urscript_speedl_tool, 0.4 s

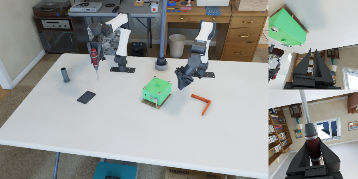R -271 691 1102, -10 25 -96, 100 2 -10, 33. L 229 818 987, -61 76 -22, 33 0 -94, 14. Camera 979, -3 64 77, 100 5 0

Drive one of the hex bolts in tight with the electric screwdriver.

speedl(in_tool([-0.007, 0.227, 0.039, -0.58, -0.04, -0.16]), a=5) # right
rq_move(175) # right
speedl(in_tool([0.000, 0.000, 0.000, 0.00, 0.00, 0.00]), a=5) # left
rq_move(207) # left
